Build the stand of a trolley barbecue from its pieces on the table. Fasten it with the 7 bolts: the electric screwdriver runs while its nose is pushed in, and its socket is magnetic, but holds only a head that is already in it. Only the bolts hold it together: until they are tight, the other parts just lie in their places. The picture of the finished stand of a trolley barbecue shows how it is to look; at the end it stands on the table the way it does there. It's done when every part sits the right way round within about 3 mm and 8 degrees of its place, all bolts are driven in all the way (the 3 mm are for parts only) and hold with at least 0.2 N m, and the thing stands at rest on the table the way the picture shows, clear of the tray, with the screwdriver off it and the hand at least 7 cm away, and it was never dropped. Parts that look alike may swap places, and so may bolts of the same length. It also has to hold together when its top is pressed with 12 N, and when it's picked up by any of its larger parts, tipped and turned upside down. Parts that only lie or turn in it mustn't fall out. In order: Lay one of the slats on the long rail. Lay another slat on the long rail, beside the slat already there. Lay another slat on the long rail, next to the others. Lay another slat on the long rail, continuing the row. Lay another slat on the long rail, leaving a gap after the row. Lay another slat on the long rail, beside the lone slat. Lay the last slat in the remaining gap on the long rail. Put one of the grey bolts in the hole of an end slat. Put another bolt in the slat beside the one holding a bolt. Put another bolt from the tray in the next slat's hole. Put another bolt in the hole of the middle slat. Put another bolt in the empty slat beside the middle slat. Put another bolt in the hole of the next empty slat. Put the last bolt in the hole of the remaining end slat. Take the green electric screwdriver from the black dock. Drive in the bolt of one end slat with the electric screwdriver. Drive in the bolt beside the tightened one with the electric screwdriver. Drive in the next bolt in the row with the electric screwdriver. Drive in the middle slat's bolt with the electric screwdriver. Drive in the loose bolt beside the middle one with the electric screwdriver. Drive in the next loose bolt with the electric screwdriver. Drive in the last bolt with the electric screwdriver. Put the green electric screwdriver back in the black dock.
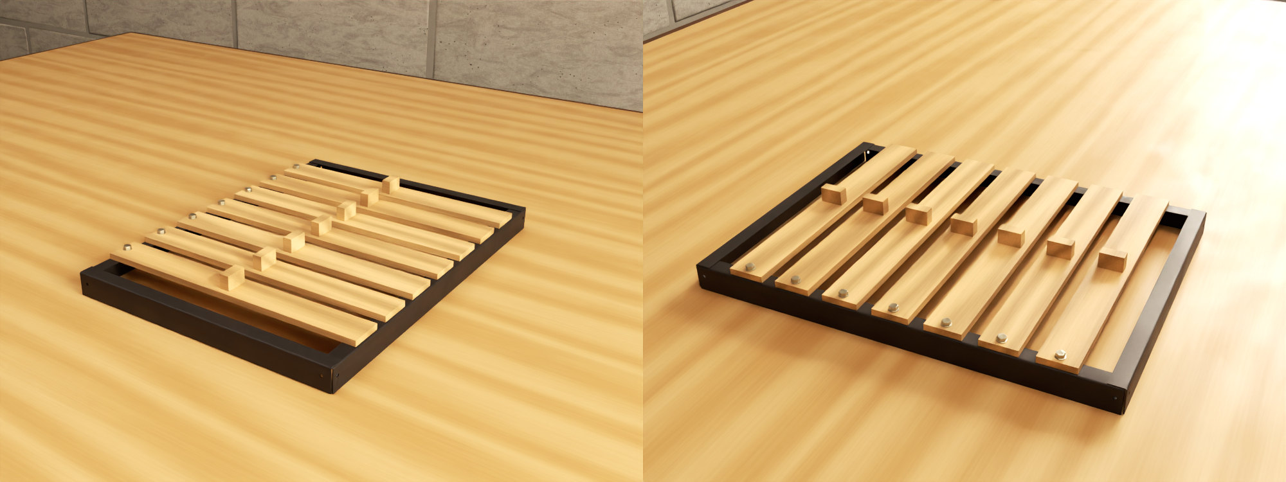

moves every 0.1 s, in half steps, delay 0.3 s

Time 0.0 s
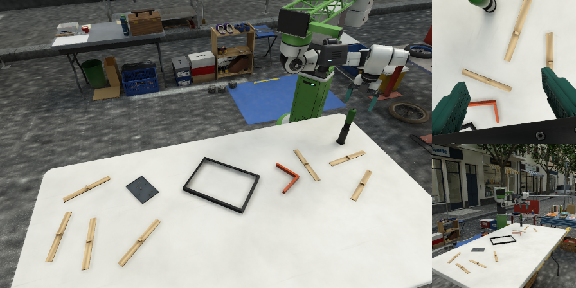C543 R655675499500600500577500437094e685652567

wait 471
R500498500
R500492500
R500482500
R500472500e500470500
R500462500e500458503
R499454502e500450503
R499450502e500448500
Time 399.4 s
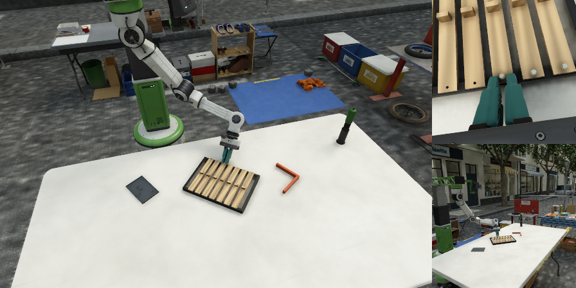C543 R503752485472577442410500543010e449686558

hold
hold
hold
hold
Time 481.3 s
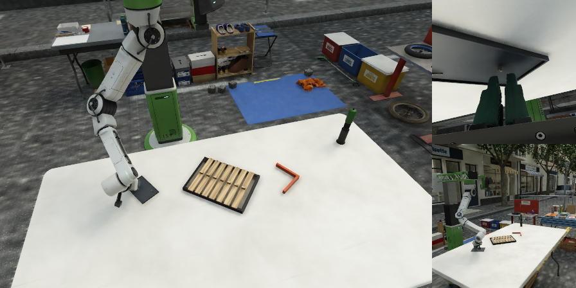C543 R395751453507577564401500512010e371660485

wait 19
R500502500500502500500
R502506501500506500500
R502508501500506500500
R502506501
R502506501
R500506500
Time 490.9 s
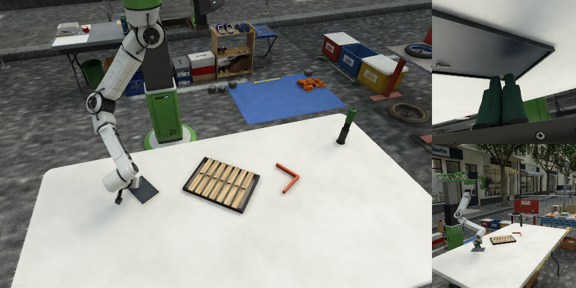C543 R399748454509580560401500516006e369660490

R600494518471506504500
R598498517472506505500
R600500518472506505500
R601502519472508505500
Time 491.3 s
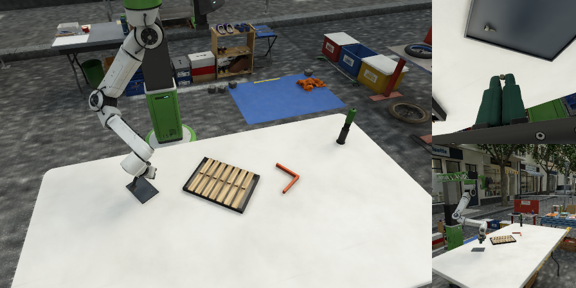C543 R418743457508589544402499520006e368663499

R601502522472506505500
R601502522471506507500
R600502521472506508500
R598500519472506508500
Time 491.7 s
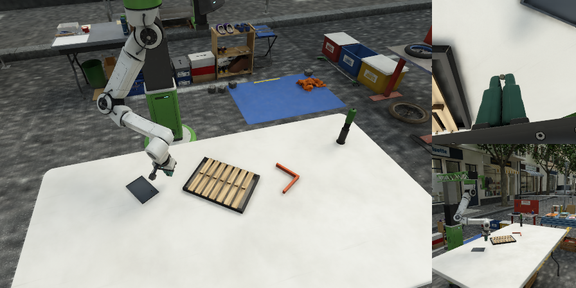C543 R439743460506597524403500525006e374669504

R597498521472506508500
R594498521472506508500
R596498520472506508500
R597498518471506510500
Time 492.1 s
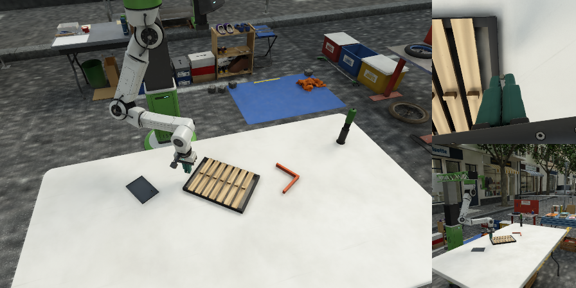C543 R460743465501600504404500529006e386677504

R598498517471506510500
R597498515471506510500
R595496514471506510500
R595494517473506511500
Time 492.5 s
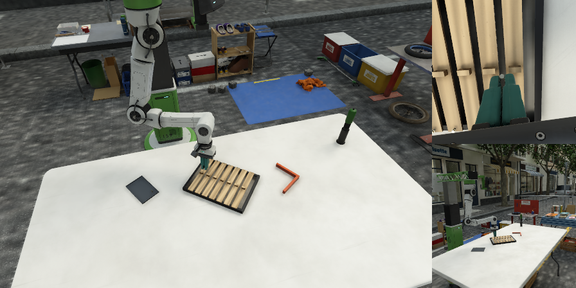C543 R481743469494598484406500534006e405684507

R597496518473506511500
R597496521473506511500
R596498520473506511500
R594500518474506510500e626464555
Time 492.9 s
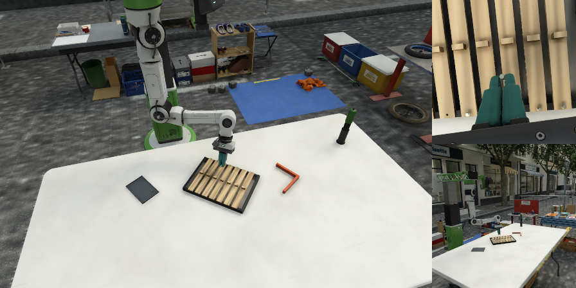C543 R501742472485592465408500538006e430688516

R579508511477504509500
R559520505484502507500
R531526494491502505500
R509526492
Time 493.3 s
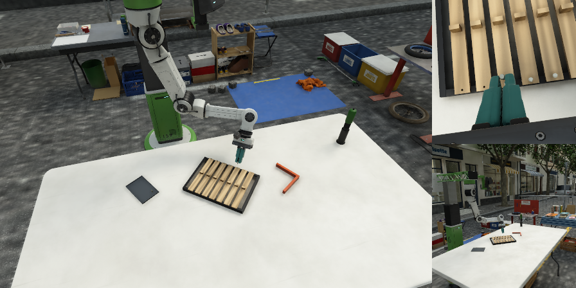C543 R522741476476582448410500543006e457683529

R498524493
R495520496
R497512497
hold
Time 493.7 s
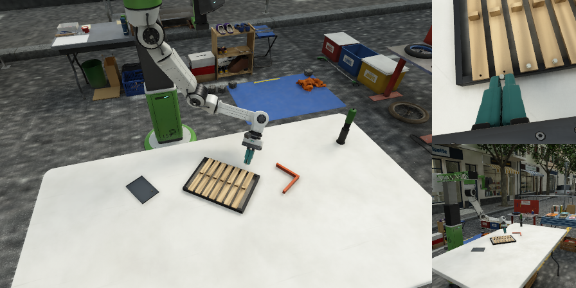C543 R530746476471576442410500544006e470677531

hold
hold
hold
hold
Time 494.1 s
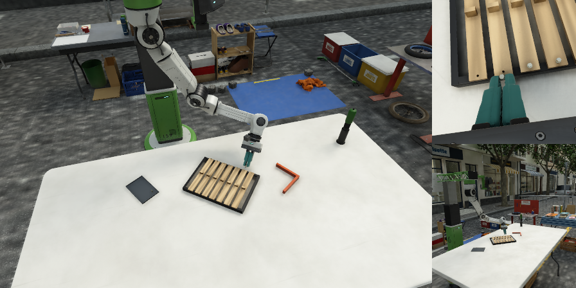C543 R530748476472577442410500544006e470677530

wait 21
R500500497
R497500495
R495502493
R495502493
R496502492
R498502493
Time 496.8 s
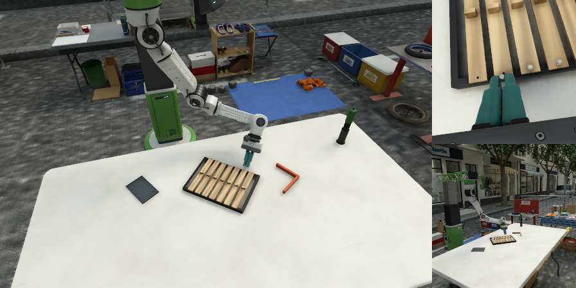C543 R529749475472577442410500544006e470677530

R497504495
hold
R498502499
R498502499
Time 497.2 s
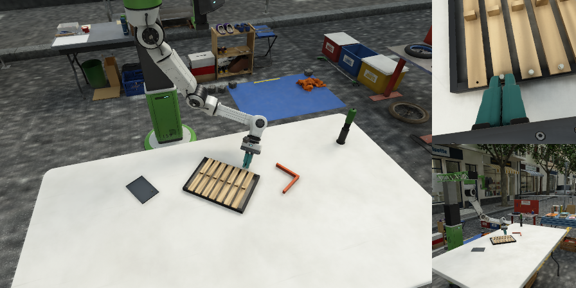C543 R529749473472577442410500544006e470678529

R500502497
R501502498
R502502501
hold
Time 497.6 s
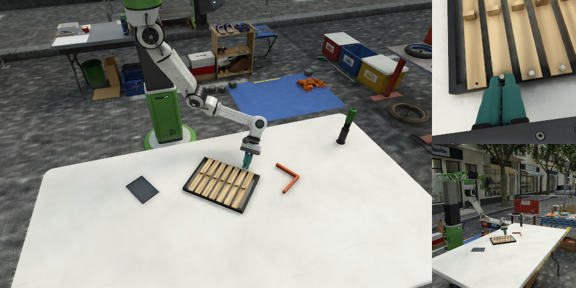C543 R528750473472577442410500544006e470678529

R500502500
hold
hold
R499500502
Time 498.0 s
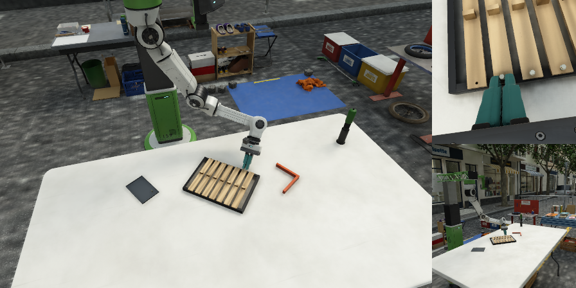C543 R529750473472577442410500544006e470678529

R499502502
hold
R500502500
R498504499
hold
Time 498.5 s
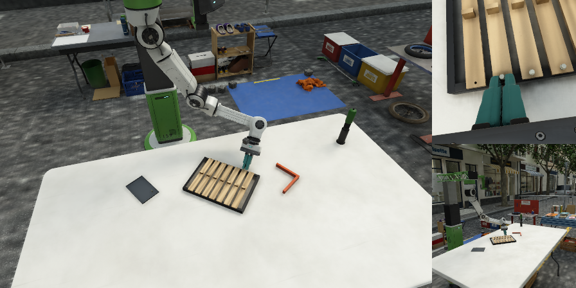C543 R528751473472577442410500544006e470678529

R500500500500500500500
hold
hold
hold
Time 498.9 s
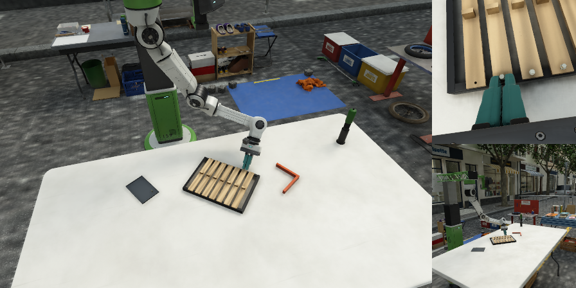C543 R528751473472576442410500544006e471677529

hold
hold
hold
hold
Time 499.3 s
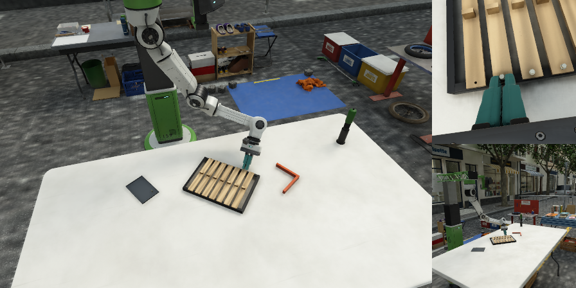C543 R529751473471576442410500544006e471677529

hold
hold
hold
hold
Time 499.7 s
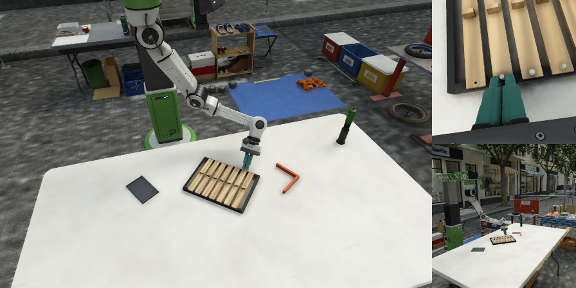C543 R529751473471576442410500544006e471677529

hold
hold
hold
hold
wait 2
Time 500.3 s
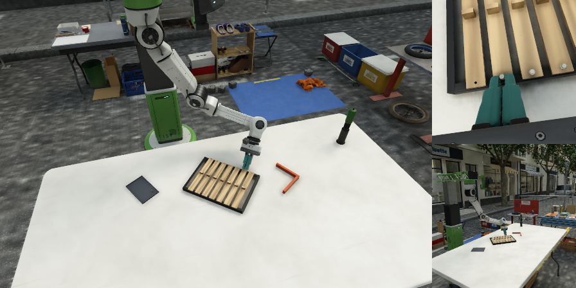C543 R529751473471576442410500544006e471677529

R498500499
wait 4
R500500500
hold
R500502500
hold
R500504500
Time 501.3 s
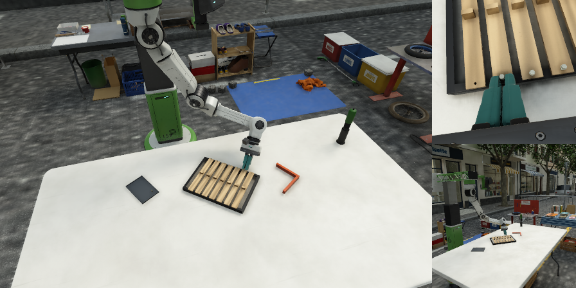C543 R528751473472576442410500544006e470678529

hold
hold
R500500500
hold
